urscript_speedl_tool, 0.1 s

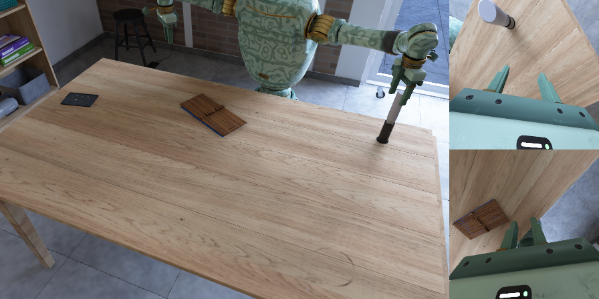R -245 681 1459, 0 100 0, -48 0 88, 27. L 596 660 982, -1 100 0, 15 0 -99, 60. Base. Camera 948, 0 68 73, 100 -1 0

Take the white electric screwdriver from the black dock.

speedl(in_tool([0.000, 0.000, 0.000, 0.00, 0.00, 0.00]), a=5) # right
rq_move(193) # right
speedl(in_tool([0.000, 0.000, 0.000, 0.00, 0.00, 0.00]), a=5) # left
rq_move(116) # left
set_base([0.056, -0.142, 0.42])
